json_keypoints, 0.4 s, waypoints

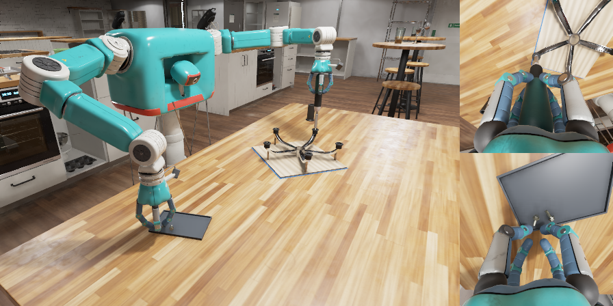R 426 -479 34, 0 -1 -100, 76 -65 0, 21, tips 0 -17 123, 17 0 123, 0 17 123, -17 0 123. L 560 331 247, 5 -2 -100, 35 -93 4, 24, tips 0 16 123, 15 0 122, 0 -22 122, -22 0 122. Base. Camera 930 -890 512, -51 76 -41, 83 56 0
{"right": {"points": [425.9, -478.7, 153.7, 410.2, -465.9, 33.6, 441.7, -492.8, 33.8], "thumb": [0.0, -17.4, 123.1], "index": [17.2, 0.0, 122.9], "middle": [0.0, 17.4, 122.9], "ring": [-17.4, 0.0, 123.2]}, "left": {"points": [553.5, 334.1, 367.1, 567.7, 310.4, 248.3, 552.0, 351.8, 246.4], "thumb": [0.0, 15.7, 122.7], "index": [15.4, 0.0, 121.9], "middle": [0.0, -22.0, 122.3], "ring": [-22.3, 0.0, 122.2]}, "base": [0.0, 0.0, 0.000]}

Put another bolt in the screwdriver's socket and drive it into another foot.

{"right": {"points": [426.0, -479.0, 153.8, 410.0, -466.2, 33.8, 441.2, -492.7, 33.8], "thumb": [0.0, -17.0, 122.3], "index": [17.5, 0.0, 123.1], "middle": [0.0, 17.3, 122.6], "ring": [-17.6, 0.0, 123.0]}, "left": {"points": [559.6, 328.2, 366.8, 569.5, 312.9, 247.2, 559.0, 340.4, 246.5], "thumb": [-2.0, 0.7, 113.4], "index": [-4.8, -6.0, 109.9], "middle": [-8.0, 11.0, 100.3], "ring": [9.7, -6.0, 101.2]}, "base": [0.4, 0.0, 0.000]}
